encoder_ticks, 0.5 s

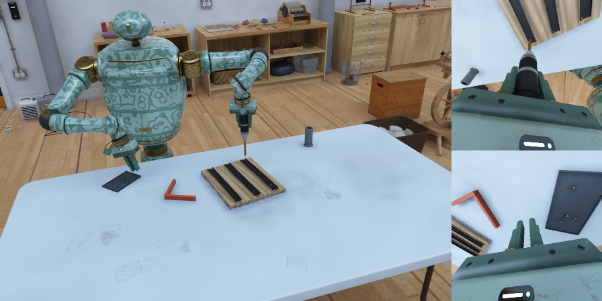R joints 69 26 -85 109 -143 87 73, 401 -10 88, 4 29 -96, -27 -92 -29, 13. L joints 75 97 -74 121 -130 122 -31, 280 473 215, -26 6 -96, -25 -97 1, 37. Torso joints 320. Base. Camera 1844 425 893, -89 -2 -46, 0 100 -5
2831,2342,1075,3285,426,3039,2873,13,2901,3149,1209,3428,574,3437,1692,37,320,0,0,2048

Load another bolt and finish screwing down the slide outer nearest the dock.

2819,2366,1086,3275,348,3207,3226,13,2890,3153,1193,3430,577,3400,1712,27,320,0,0,2048
